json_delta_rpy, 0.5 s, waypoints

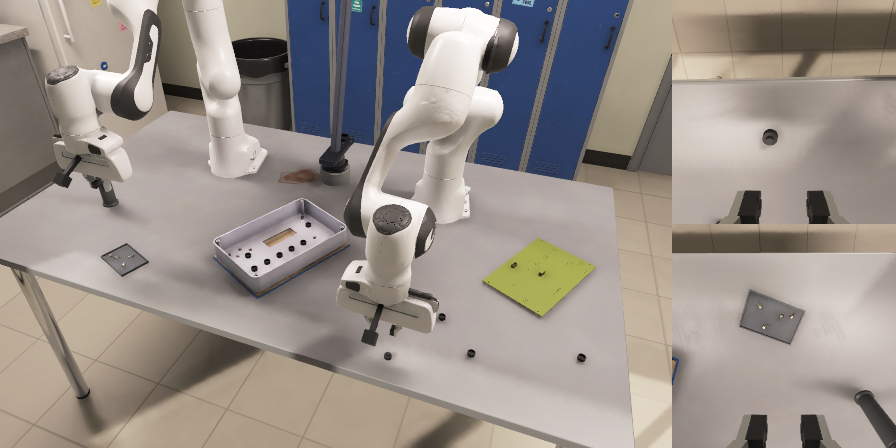R 570 -398 219, 0 0 -100, 0 -100 0, 22. L 641 364 83, -1 0 -100, -2 -100 0, 30. Camera 1345 541 880, -75 -30 -59, -37 93 -1

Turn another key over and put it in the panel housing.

{"right": {"position": {"x": -0.1, "y": -0.2, "z": 0.0}}, "left": {"position": {"x": 5.3, "y": 16.6, "z": -29.4}, "rotation": {"roll": 0.2, "pitch": -0.3, "yaw": 1.0}, "grip": 0.36}}
